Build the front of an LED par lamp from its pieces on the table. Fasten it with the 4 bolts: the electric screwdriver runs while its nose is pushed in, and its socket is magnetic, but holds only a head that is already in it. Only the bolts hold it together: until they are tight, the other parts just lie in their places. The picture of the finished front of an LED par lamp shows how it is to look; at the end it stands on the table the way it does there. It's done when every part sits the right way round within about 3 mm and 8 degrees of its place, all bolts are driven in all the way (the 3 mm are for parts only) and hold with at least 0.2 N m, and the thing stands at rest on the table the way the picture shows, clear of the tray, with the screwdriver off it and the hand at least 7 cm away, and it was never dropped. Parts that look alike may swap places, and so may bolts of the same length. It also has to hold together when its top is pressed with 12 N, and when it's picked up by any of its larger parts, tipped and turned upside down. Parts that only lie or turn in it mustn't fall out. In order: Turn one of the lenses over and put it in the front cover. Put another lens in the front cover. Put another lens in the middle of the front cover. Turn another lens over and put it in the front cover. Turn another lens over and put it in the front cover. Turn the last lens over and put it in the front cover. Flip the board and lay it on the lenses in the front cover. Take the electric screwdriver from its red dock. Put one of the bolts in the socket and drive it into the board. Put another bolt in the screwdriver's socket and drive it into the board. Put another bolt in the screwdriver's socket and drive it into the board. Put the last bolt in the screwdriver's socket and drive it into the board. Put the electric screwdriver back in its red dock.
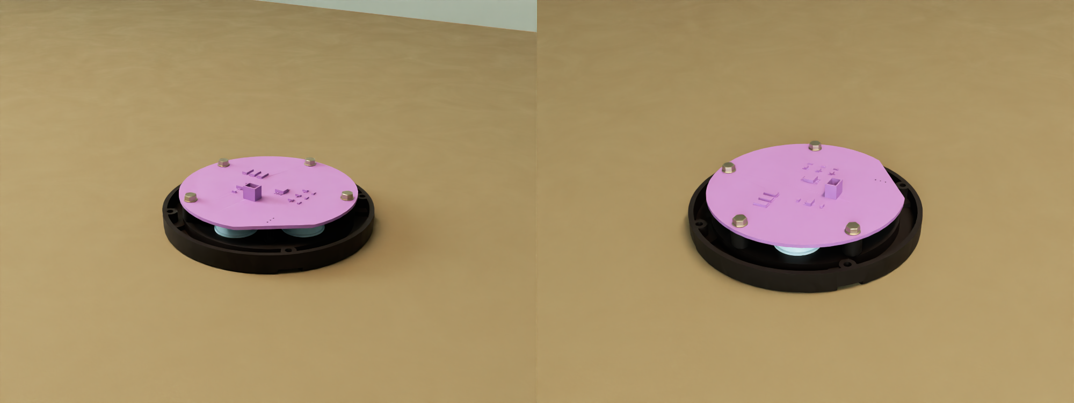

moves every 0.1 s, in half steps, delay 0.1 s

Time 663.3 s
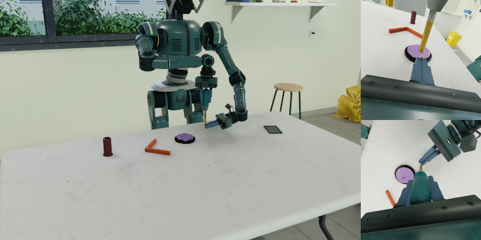C520 R532626679500600500597500474033e457571670 L534661681406524474473498596002e586614762

R502502507
R501500504
hold
hold
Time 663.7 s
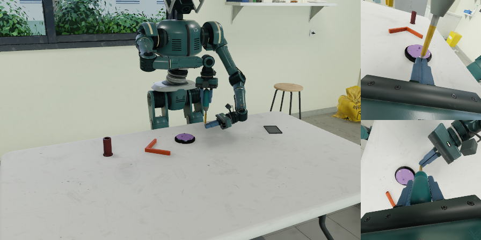C520 R532627680500600500597500474033e458571670 L534661681406524474473498596002e586614762

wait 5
R500502500
R500504500
R500504500
R500502500500506500500
